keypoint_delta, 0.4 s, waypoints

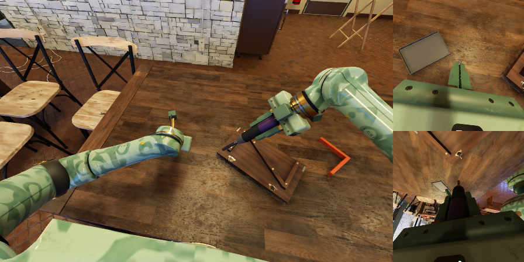R 185 391 300, -59 80 3, 28 24 -93, 33. L -67 544 368, 6 82 58, 98 7 -19, 2. Base. Camera 1396, 0 79 61, 100 0 0

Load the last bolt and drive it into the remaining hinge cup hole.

R498509499470460513453464532 L545502450500454550515443555 B500500500
